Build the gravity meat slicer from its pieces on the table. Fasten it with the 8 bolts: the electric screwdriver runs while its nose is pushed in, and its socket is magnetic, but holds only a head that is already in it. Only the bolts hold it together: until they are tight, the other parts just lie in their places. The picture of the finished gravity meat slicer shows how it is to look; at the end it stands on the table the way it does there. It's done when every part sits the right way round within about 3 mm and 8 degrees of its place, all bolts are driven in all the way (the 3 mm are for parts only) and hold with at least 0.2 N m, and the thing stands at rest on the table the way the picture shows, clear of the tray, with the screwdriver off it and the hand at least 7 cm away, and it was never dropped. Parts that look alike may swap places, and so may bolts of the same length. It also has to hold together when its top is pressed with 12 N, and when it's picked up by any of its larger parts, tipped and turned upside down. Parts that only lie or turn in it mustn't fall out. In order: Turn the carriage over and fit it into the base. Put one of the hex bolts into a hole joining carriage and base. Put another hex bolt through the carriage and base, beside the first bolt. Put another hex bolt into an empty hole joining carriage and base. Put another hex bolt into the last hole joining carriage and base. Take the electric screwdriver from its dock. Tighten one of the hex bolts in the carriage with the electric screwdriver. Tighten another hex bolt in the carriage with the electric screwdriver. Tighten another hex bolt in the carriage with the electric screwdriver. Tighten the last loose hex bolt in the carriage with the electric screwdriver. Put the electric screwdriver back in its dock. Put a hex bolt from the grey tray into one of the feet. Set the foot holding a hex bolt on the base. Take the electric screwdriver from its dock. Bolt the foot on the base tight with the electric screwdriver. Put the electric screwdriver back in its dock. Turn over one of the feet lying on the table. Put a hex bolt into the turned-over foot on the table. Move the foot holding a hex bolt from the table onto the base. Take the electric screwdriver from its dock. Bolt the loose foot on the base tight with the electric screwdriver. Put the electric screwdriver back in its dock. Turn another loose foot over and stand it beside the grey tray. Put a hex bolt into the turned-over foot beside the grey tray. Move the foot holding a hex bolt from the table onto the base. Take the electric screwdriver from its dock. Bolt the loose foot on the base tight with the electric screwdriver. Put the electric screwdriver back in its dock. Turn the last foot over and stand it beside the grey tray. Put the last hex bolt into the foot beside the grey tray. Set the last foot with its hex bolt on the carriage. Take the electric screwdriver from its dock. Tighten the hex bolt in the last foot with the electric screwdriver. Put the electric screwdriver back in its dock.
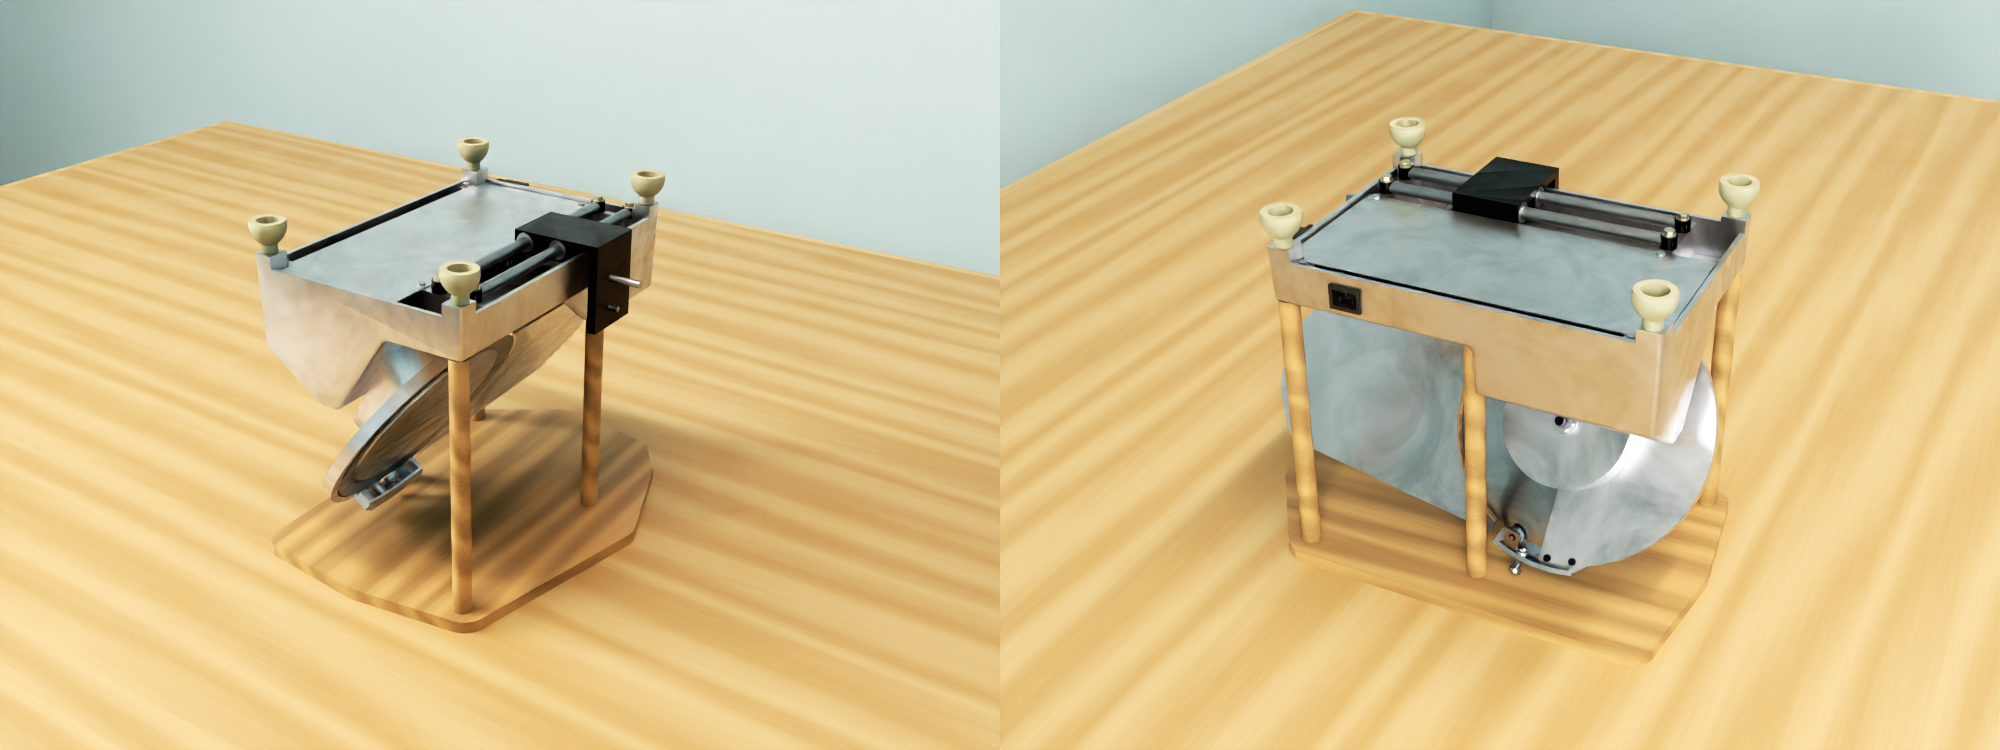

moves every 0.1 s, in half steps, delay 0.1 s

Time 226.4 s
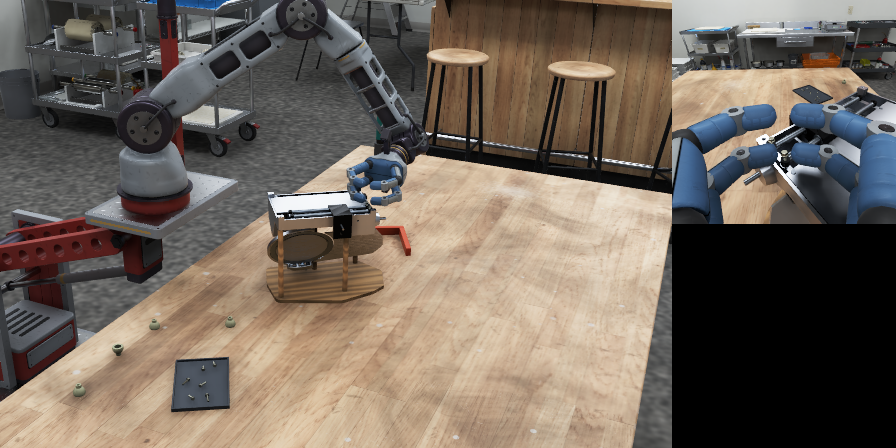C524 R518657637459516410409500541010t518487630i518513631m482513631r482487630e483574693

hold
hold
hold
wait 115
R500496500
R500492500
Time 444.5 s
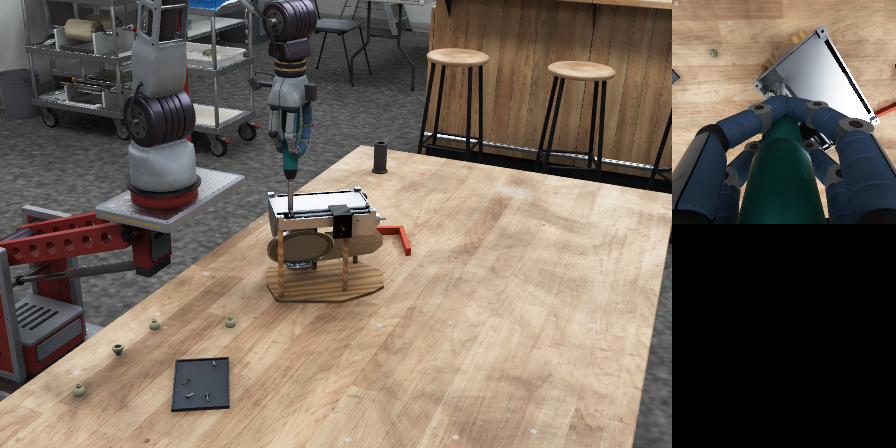C524 R480631630501600503541497591000t521497644i518507645m482503645r482492645e416532687

hold
hold
hold
hold
hold
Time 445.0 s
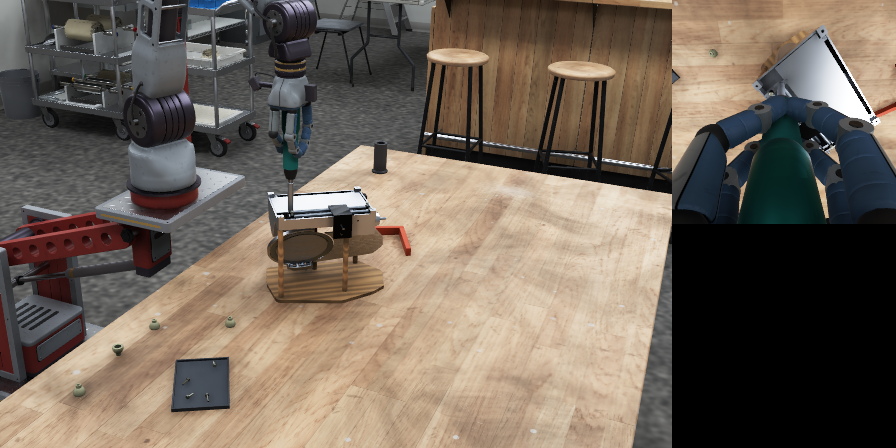C524 R480631630501600503541497591000t521497644i518507645m482503645r482492645e416532687

hold
hold
R500508500
R500510500
hold
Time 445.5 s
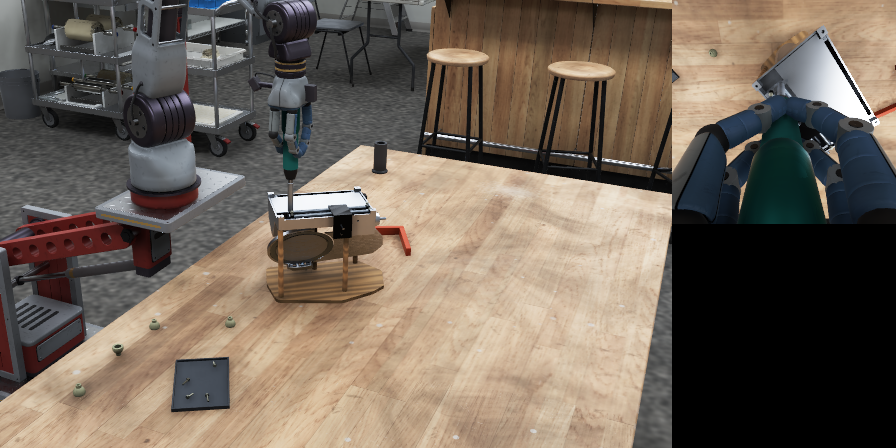C524 R480631630501600503540497591000t521497644i518507645m482503645r482492645e416532687

hold
hold
hold
hold
hold
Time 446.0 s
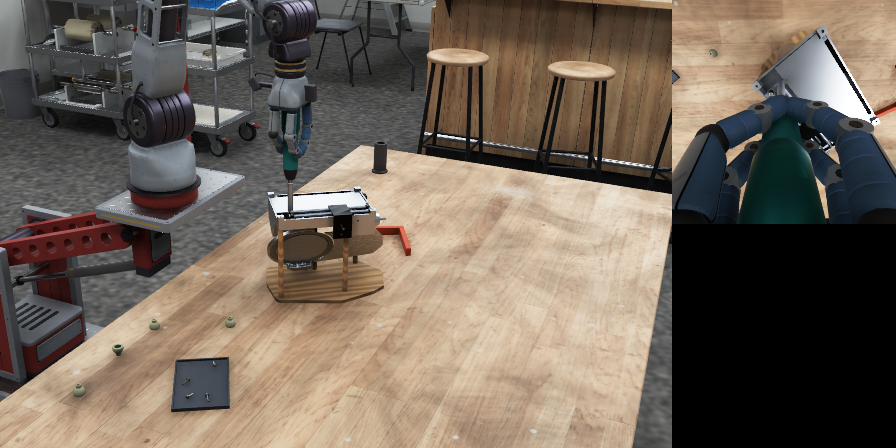C524 R480631630501600503541497591000t521497644i518507645m482503645r482492645e416532687

R500508500
R500506500
R500502500
R500498500
R500496500
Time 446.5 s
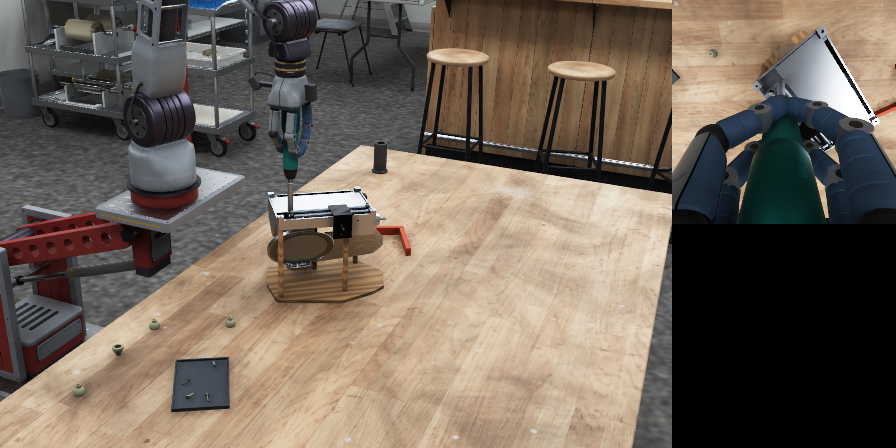C524 R480630630501600503541497591000t521496644i518507645m482503645r482492645e416532687

R500494500
R500494500
R500490500
hold
R500490500
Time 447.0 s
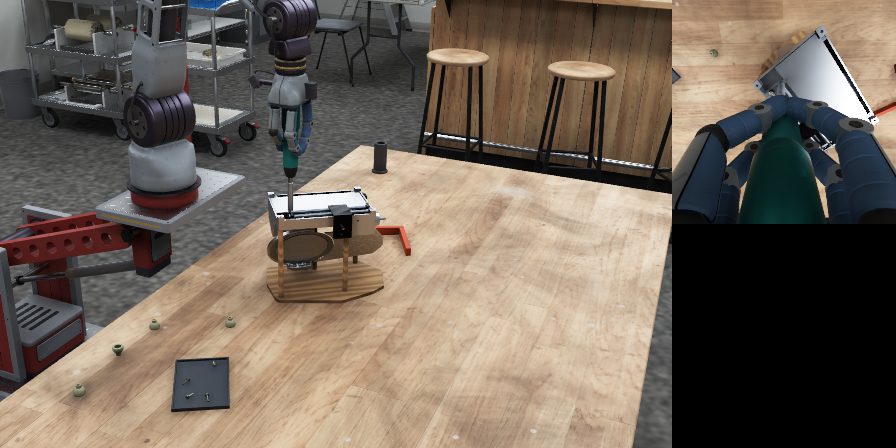C524 R480629630501600503541497591000t521496644i518507645m482503645r482492645e415532688

R500496500
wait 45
R500496500
R500494500
R500488500
R500484500
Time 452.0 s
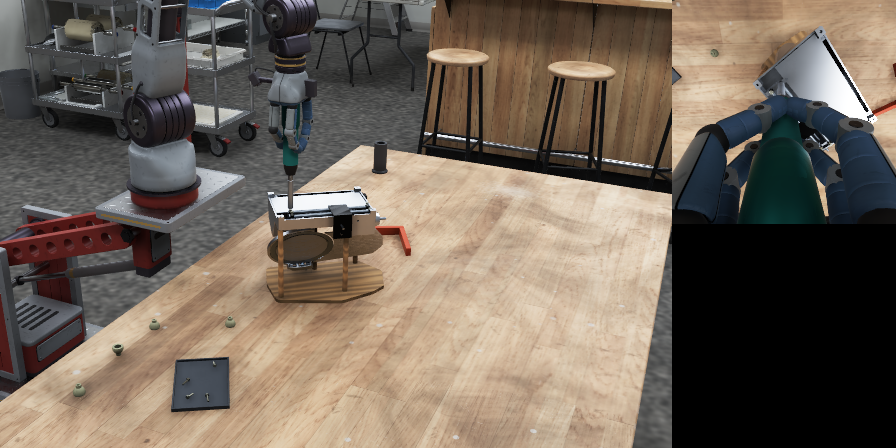C524 R480628630501600503541497591000t521496644i518507645m482503645r482492645e415532688

R500478498
R504474496
R507472491498500500500
R509474487498500502500
R509478483496500502500
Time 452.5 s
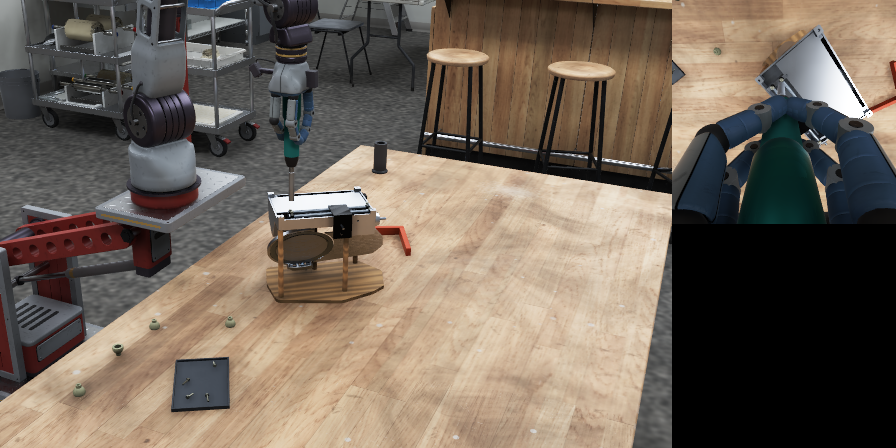C524 R481623629501600502541497591000t521496644i518507645m482503645r482492645e415532688

R511484483
R509488487
R507494491498500502500
hold
hold
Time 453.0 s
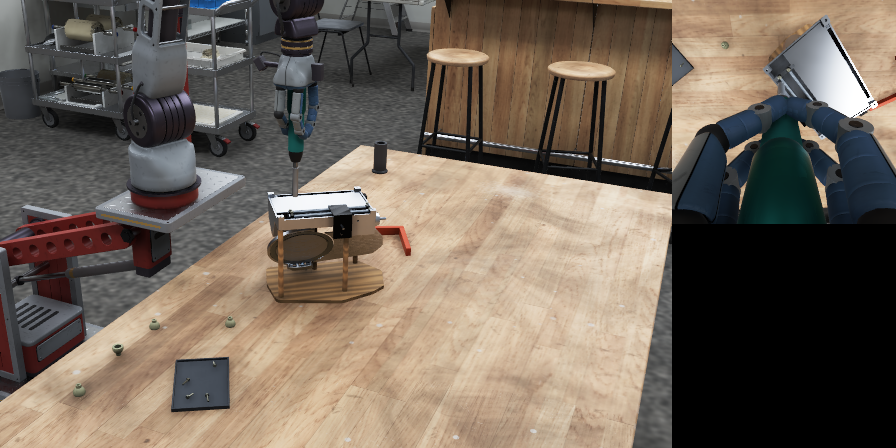C524 R483620625500600501541500591000t521496644i518507645m482503645r482492645e416532687

R500496500
hold
hold
hold
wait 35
R498504500
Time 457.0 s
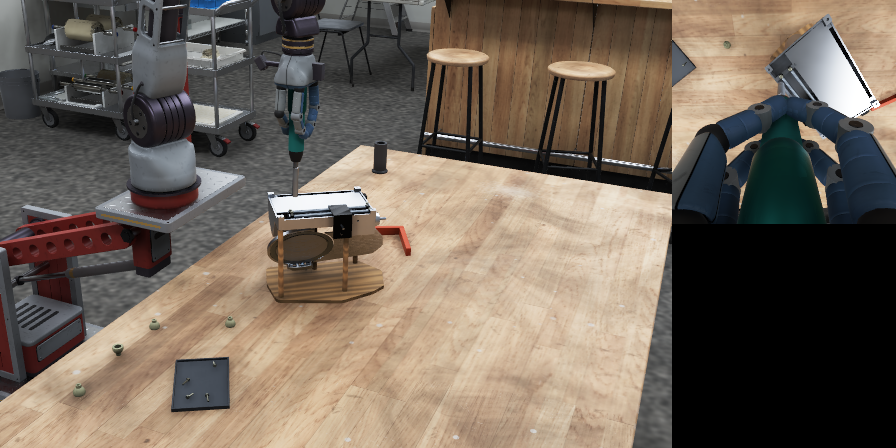C524 R483620625500600500541500591000t521496644i518507645m482503645r482492645e416532687

R496510500502500498500
R492518499
R488524499502500498500
R490524499
R494520500500500498500
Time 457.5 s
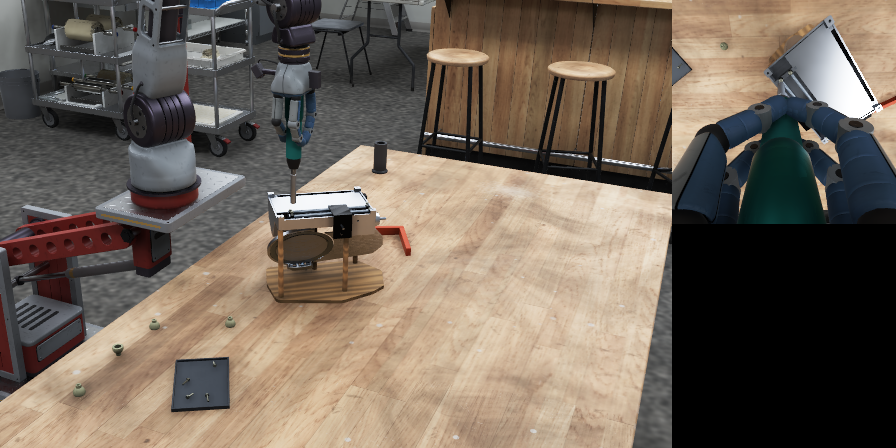C524 R482624625501600502541498591000t521496644i518507645m482503645r482492645e416532686

R498512502
R498506502
R500502500
hold
hold
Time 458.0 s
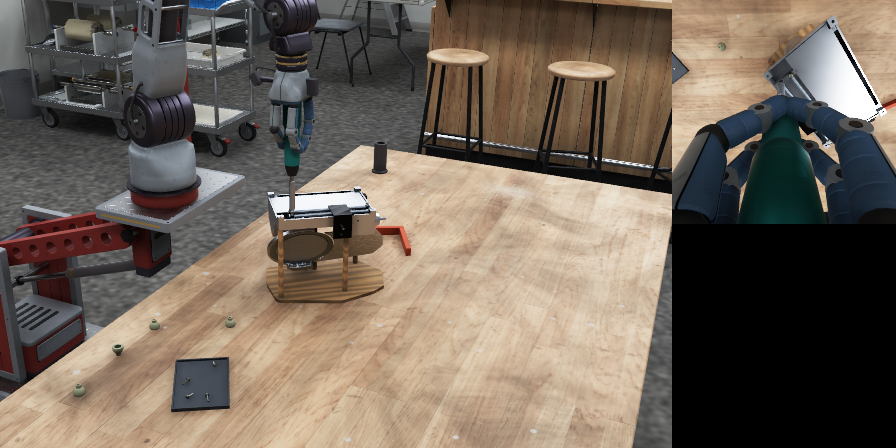C524 R481627625501600502541498591000t521496644i518507645m482503645r482492645e416532686

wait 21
R500500500
R500506500
R500510500
R500510500
R500512500
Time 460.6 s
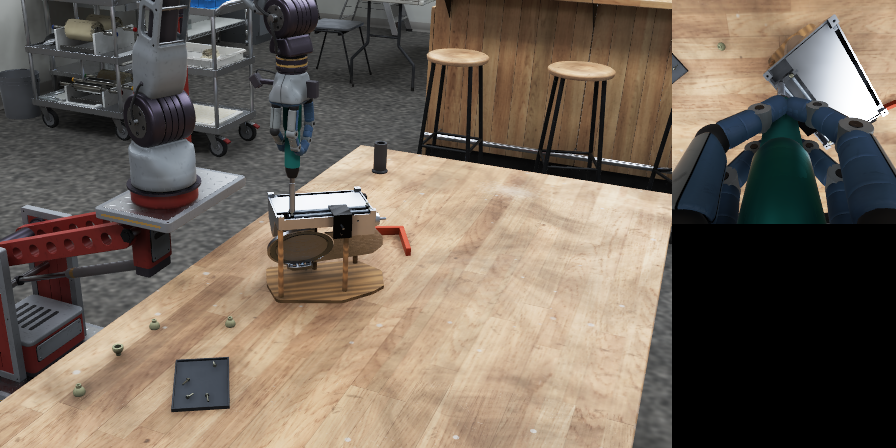C524 R481628625502600501541498591000t521497644i518507645m482503645r482492645e417532686

hold
R500506502
hold
R498506500
R500508500
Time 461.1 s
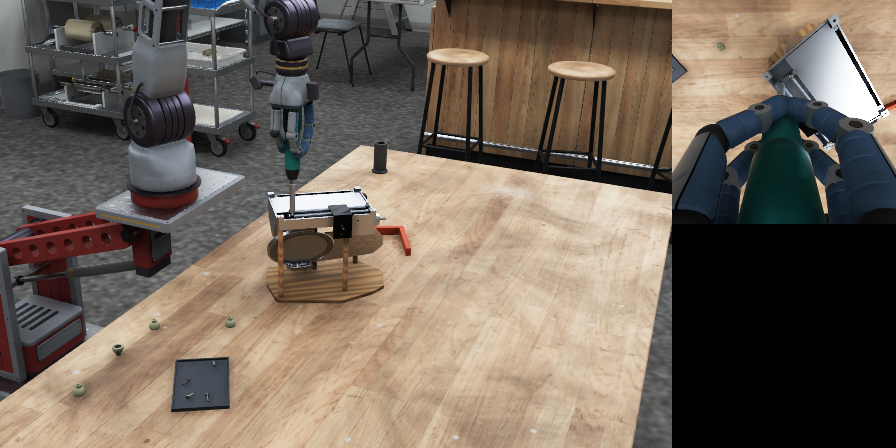C524 R481629625502600501541498591000t521497644i518507645m482503645r482492645e417532685

R500508500
hold
R500508500
hold
hold
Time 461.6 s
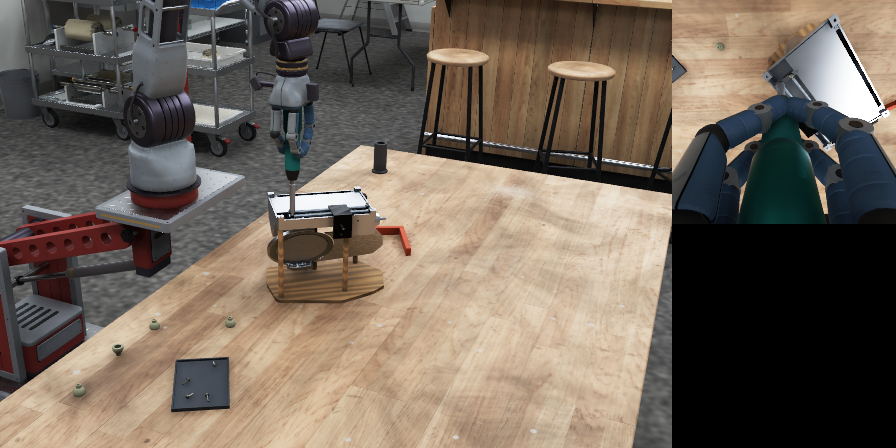C524 R481629625501600502541498591000t521497644i518507645m482503645r482492645e417532685

R498508500
hold
hold
R500508502
hold
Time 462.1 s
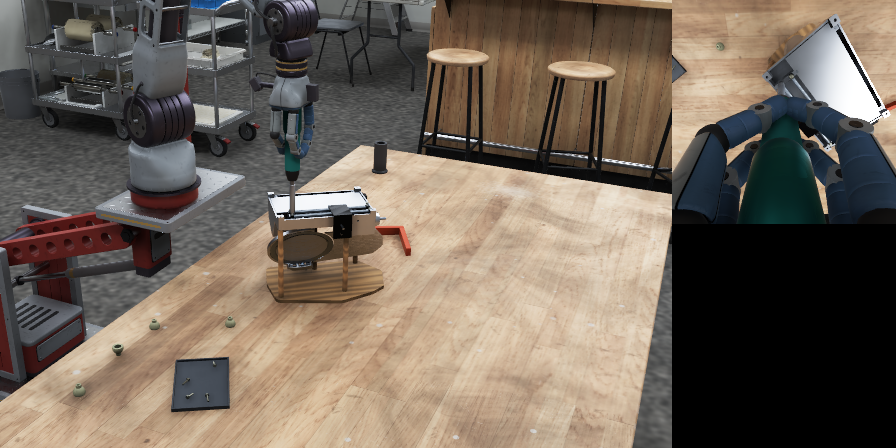C524 R481630625502600502541498591000t521497644i518507645m482503645r482492645e417532685

hold
R500510500
hold
R500508500
hold
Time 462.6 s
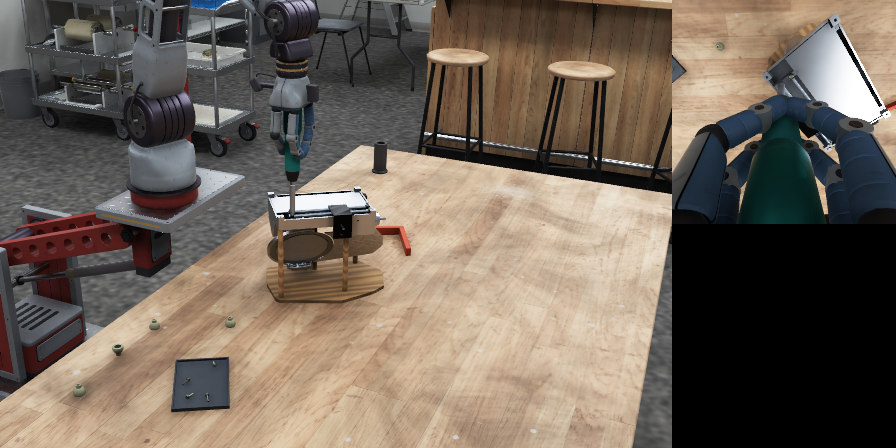C524 R481630625501600502541498591000t521497644i518507645m482503645r482492645e417532685

hold
R498510500
hold
hold
hold
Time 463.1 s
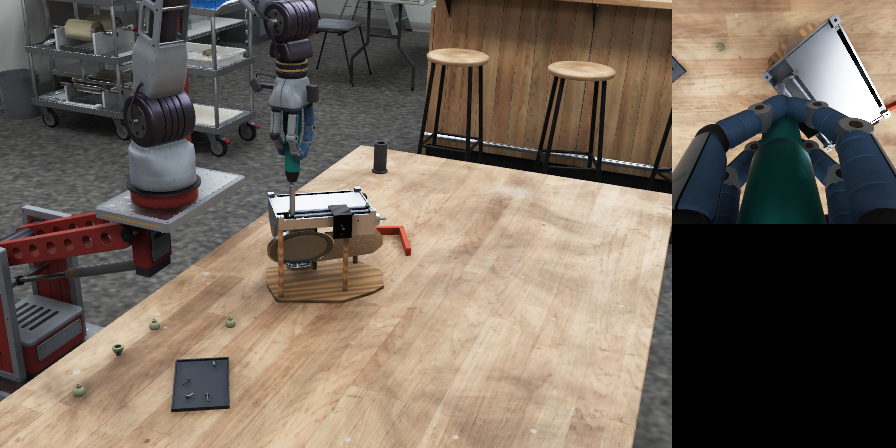C524 R481630625502600502541498591000t521497644i518507645m482503645r482492645e417532685

hold
hold
hold
hold
R500510500
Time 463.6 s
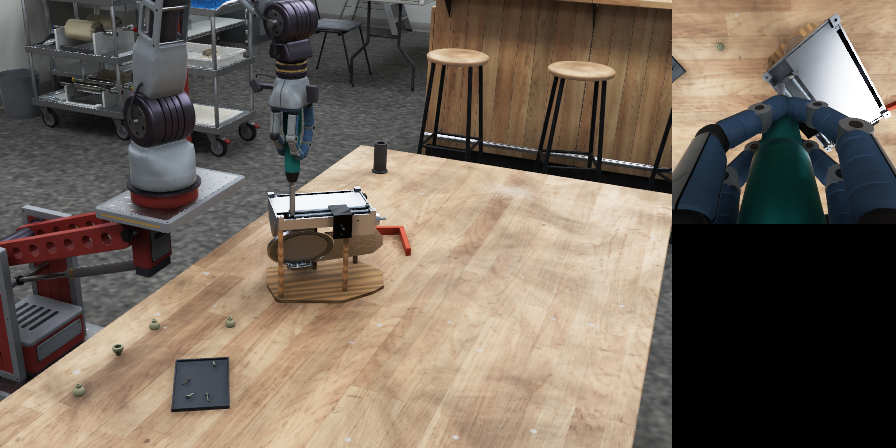C524 R481630625502600502541498591000t521497644i518507645m482503645r482492645e417532685

hold
hold
hold
hold
hold
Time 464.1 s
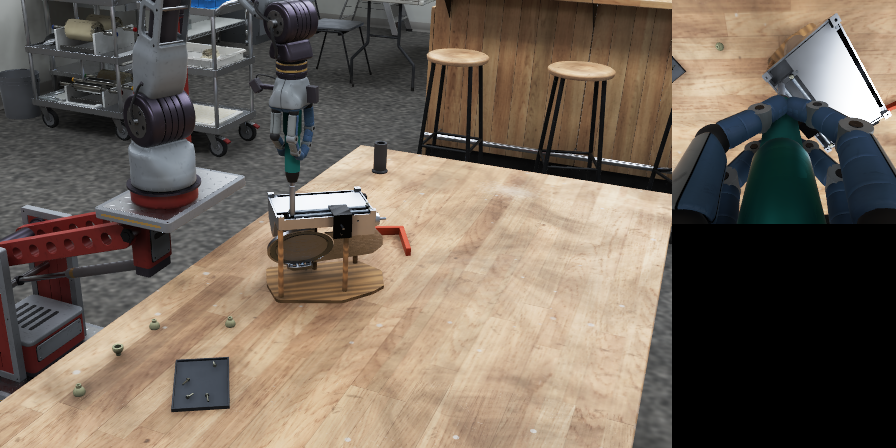C524 R481630625502600502541498591000t521497644i518507645m482503645r482492645e417532685

hold
hold
hold
R500510502
hold
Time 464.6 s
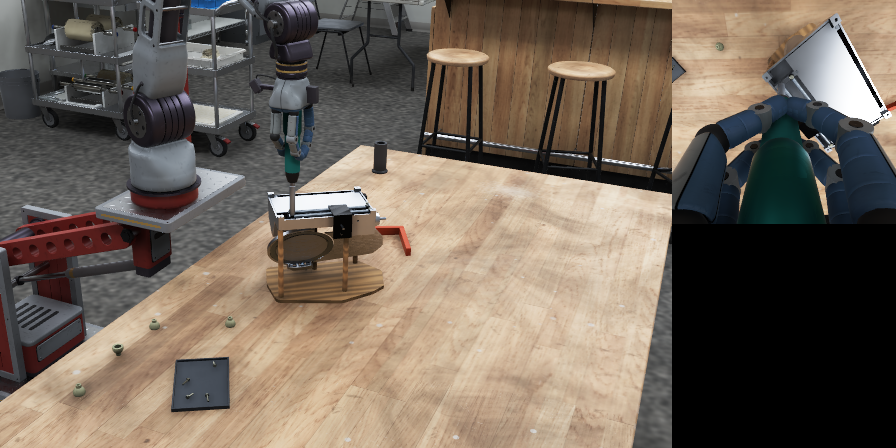C524 R481631625502600502541498591000t521497644i518507645m482503645r482492645e417532685

hold
hold
R500508500
hold
hold
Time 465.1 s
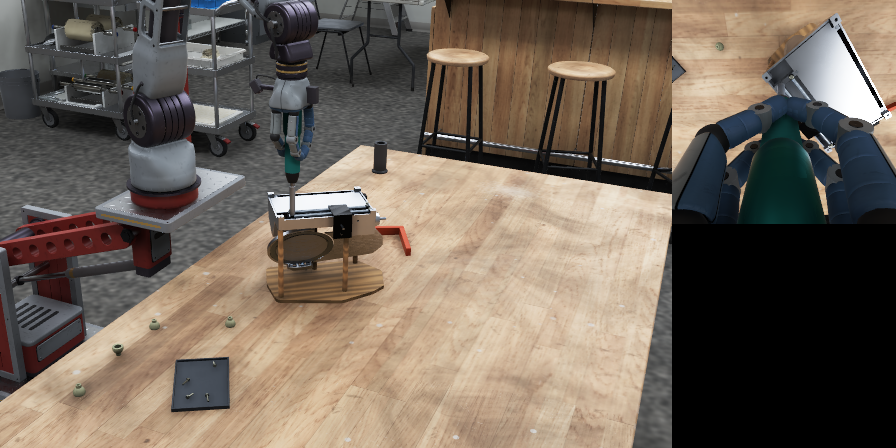C524 R481631625502600501541498591000t521497644i518507645m482503644r482492645e417532685

hold
hold
R500508500
hold
R500510500
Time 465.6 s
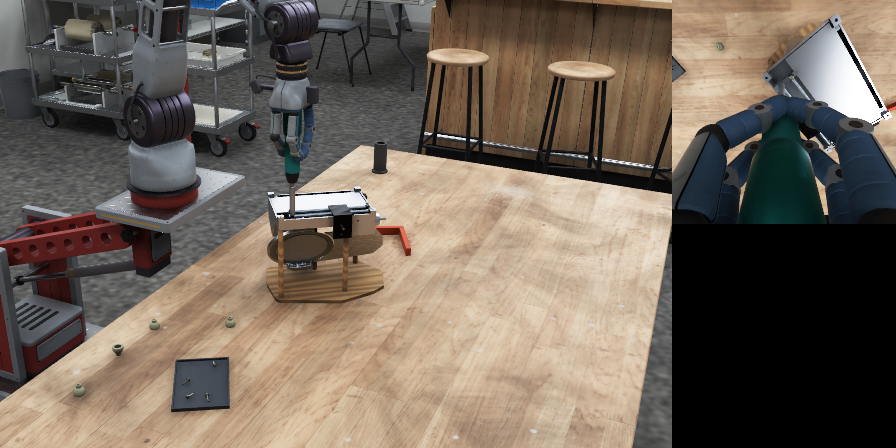C524 R481631625501600501541498591000t521497644i518507645m482503644r482492645e417532685

hold
hold
hold
R500508500
hold
hold
R500510500
hold
hold
hold
hold
R500508500
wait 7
R500506500
R500504500
R500500500
R500498500
R500496500
R500494500
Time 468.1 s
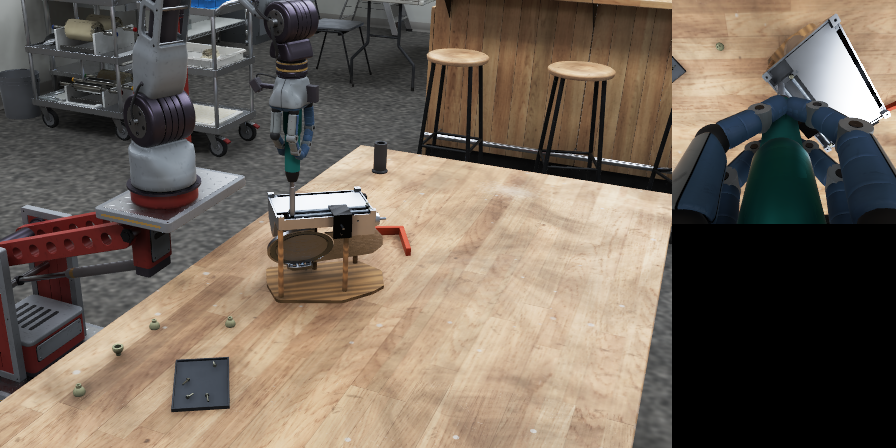C524 R481630625501600502541498591000t521497644i518507645m482503644r482492645e417532685

R500494500
R500490500
hold
hold
hold
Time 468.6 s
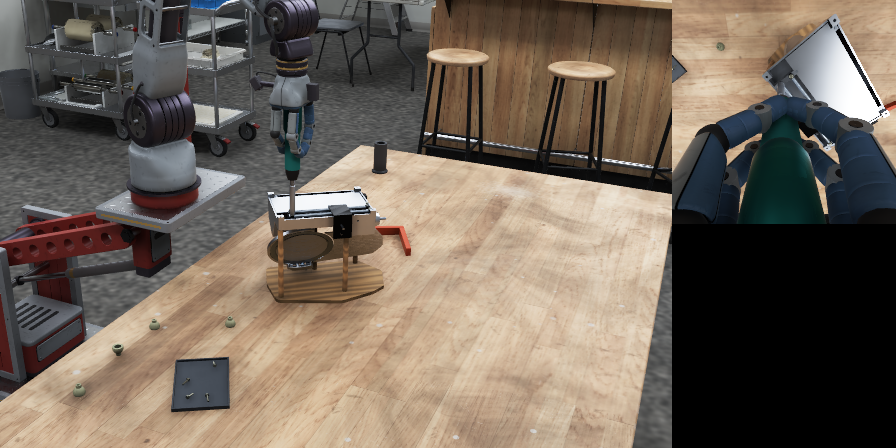C524 R481629625501600501541498591000t521497644i518507645m482503644r482492645e417532686

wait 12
R500496500
R500494502
R500488502
R500484500
R504482500500502500500
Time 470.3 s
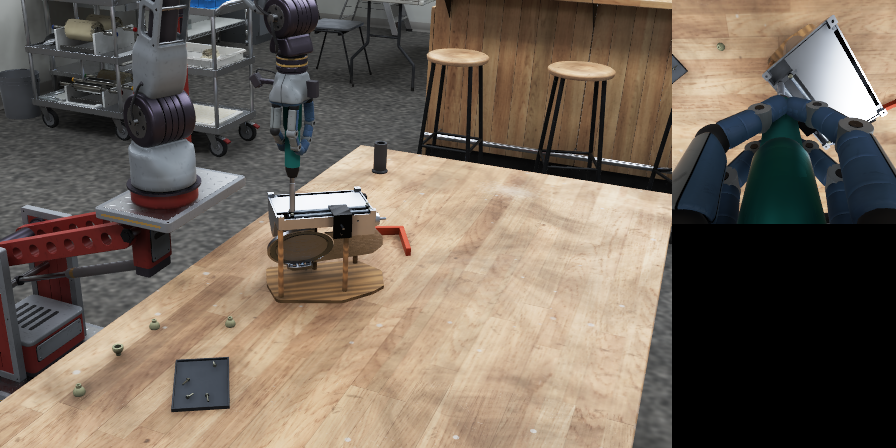C524 R481627625501600501541498591000t521497644i518507645m482503644r482492645e416532686

R508480503
R517478507500506500500
R529480510500510500500
R547484514500514500500
R563488519500518502500
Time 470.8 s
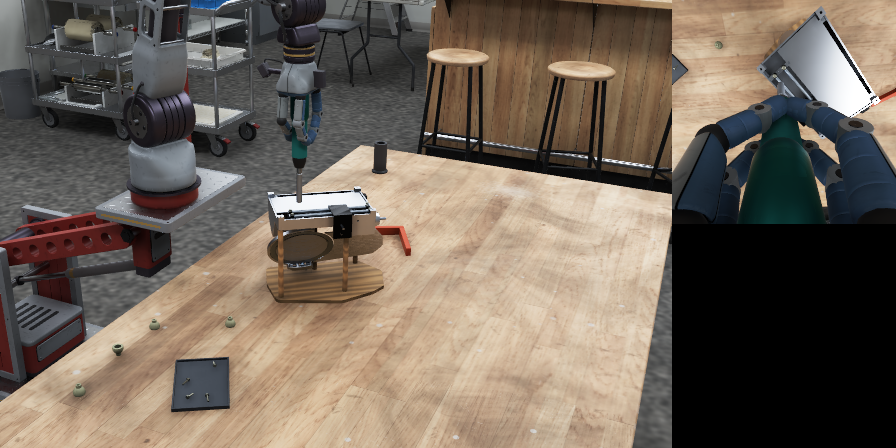C524 R487623627501600501547498588000t521497644i518507645m482503644r482492645e418532686

R573490520500522502500
R575492522500522500500
R575492522500522500500
R574492524500524500500
R574494524500524500500
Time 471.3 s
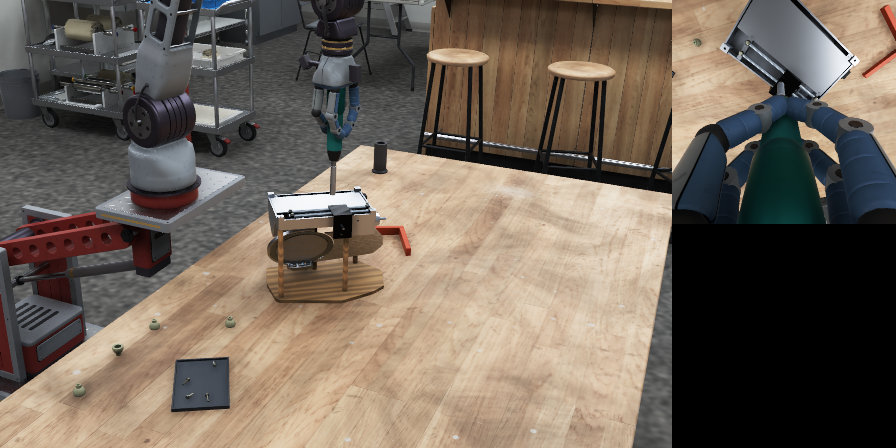C524 R506621633500600501563499577000t521497644i518507645m482503644r482492645e429535683

R570492524500522500500
R563494519500518500500
R551494514500516500500
R535494511500512500500
R523496508500508500500
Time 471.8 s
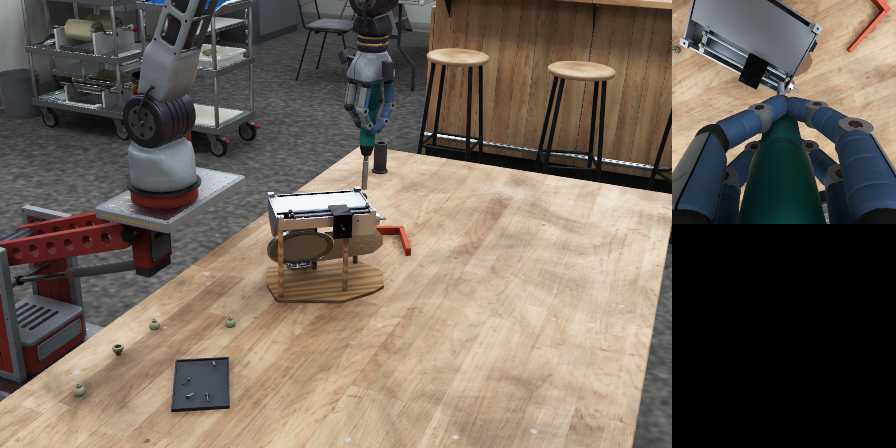C524 R520620637500600500574500567000t521497644i518507645m482503644r482492645e437539681

hold
hold
R500498500
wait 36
R498500500
R496506502500500498500
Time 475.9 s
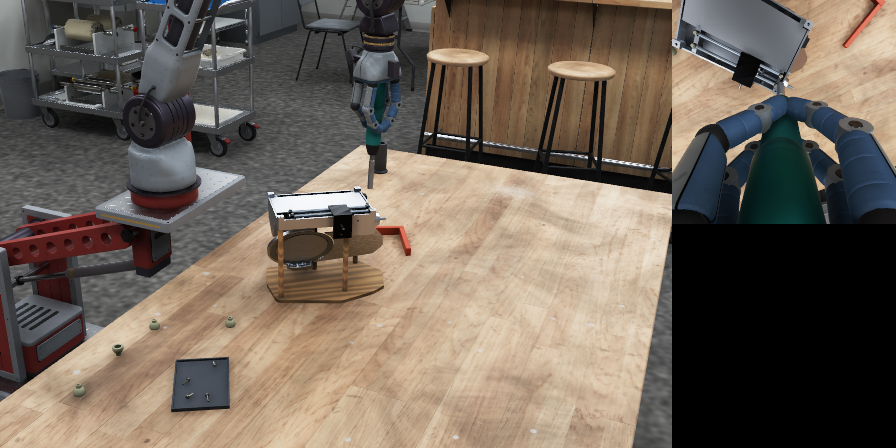C524 R522620638500600500576500565000t521497644i518507645m482503644r482492645e440539681

R494516506
R491524507500500496500
R492524505
R492520503
R498514502
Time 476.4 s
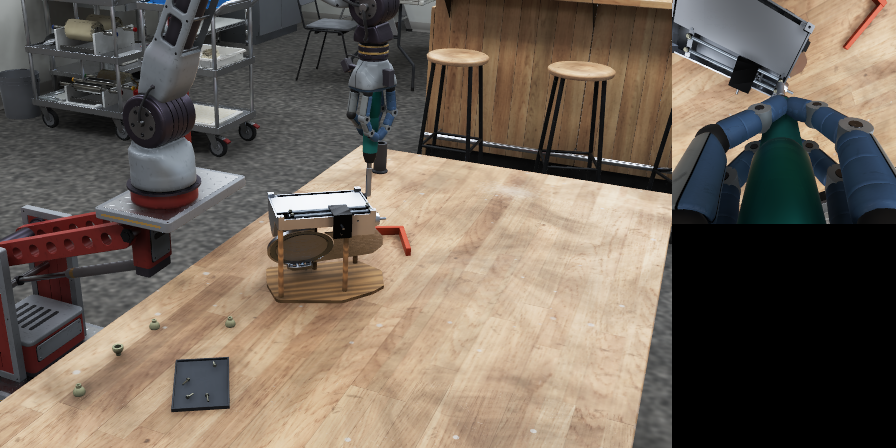C524 R520625639502600501576498565000t521497644i518507645m482503644r482492645e438539682

R498508502
R500502500
hold
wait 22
R500502500
R500506500
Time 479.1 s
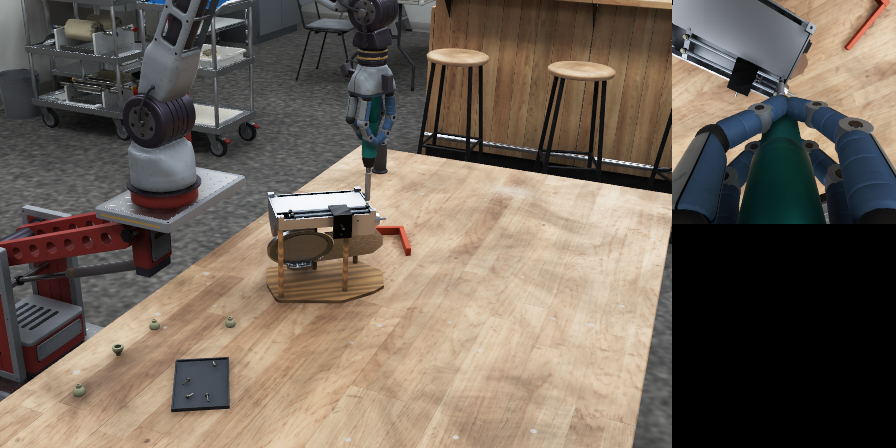C524 R520627639502600501576498565000t521497644i518507645m482503644r482492645e438539681

R500510500
R500510500
R500512500
R500512500
hold
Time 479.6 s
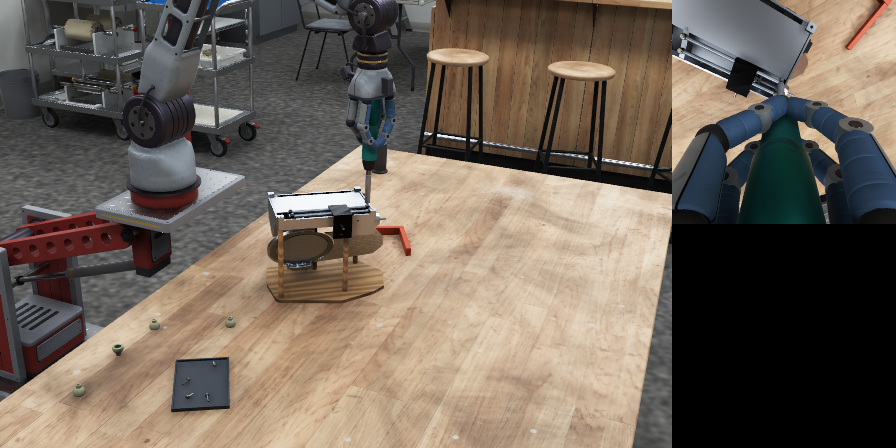C524 R520629639502600501576498565000t521497644i518507645m482503644r482492645e439539681

R500508500
hold
R500508500
R500508500
R500510500
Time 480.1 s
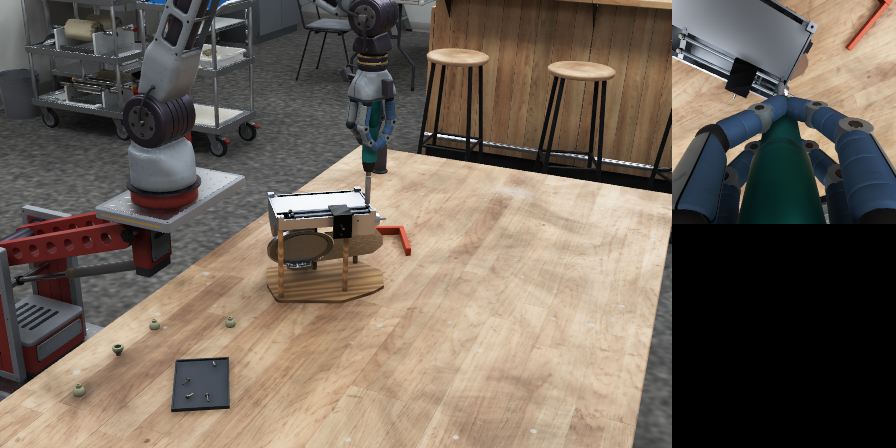C524 R520629639502600501576498565000t521497644i518507645m482503644r482492645e439539681

hold
hold
R500508500
R500510500
hold
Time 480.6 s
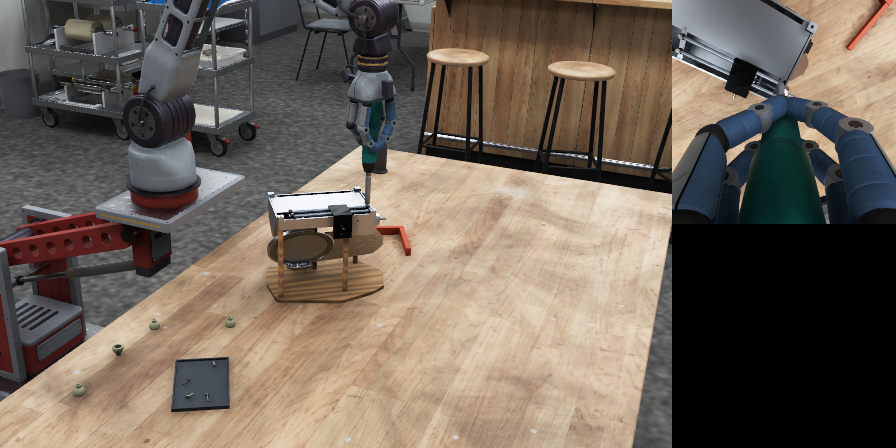C524 R520630639502600501576498565000t521497644i518507645m482503644r482492645e439539681

hold
hold
R500510500
hold
hold
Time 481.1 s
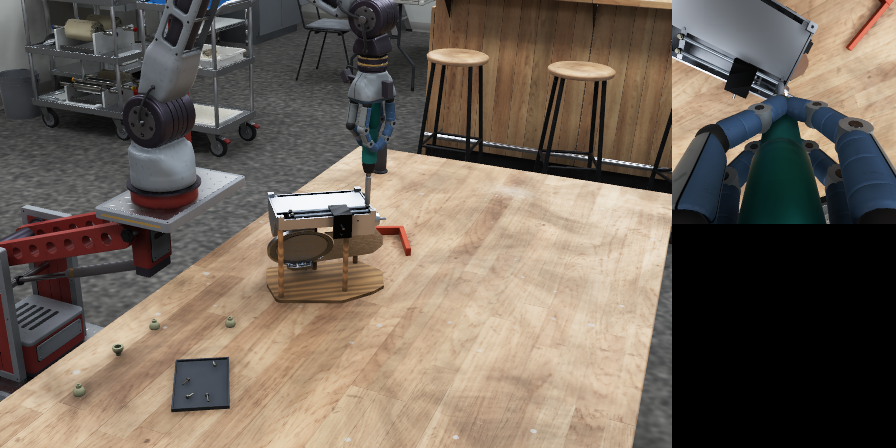C524 R520630639502600501576498565000t521497644i518507645m482503644r482492645e439539681

hold
hold
R500510500
hold
hold
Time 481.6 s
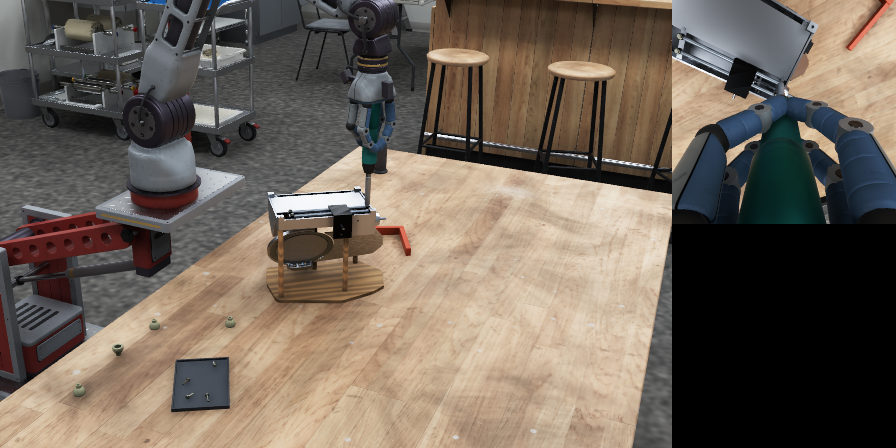C524 R520630639502600501576498565000t521497644i518507645m482503644r482492645e439539681

R500510500
hold
hold
hold
R500510500
